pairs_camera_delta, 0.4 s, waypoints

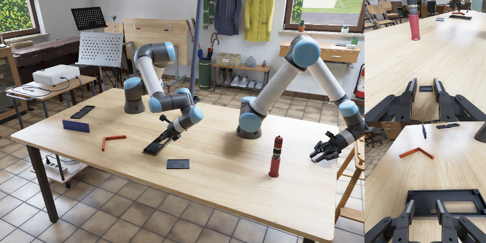R -122 92 1516, -69 46 56, 44 -35 83, 43. L 674 175 1413, -83 55 5, -23 -42 88, 34. Camera 819, -2 -90 -44

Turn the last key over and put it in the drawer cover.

R: position x=+0 y=-1 z=-1 | L: position x=+1 y=+0 z=+0 rotation rx=+0.0 ry=+0.0 rz=-0.1 grip=-12
